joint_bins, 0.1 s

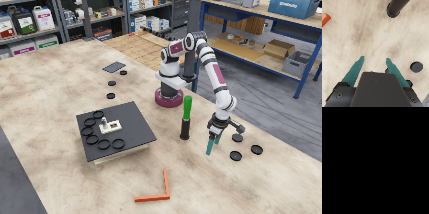R joints -69 51 74 -21 68 131, 179 450 79, 1 -6 -100, -98 -18 0, 66. Camera 798 796 810, -54 -58 -61, -74 67 1

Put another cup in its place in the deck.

120 134 120 129 128 129 211
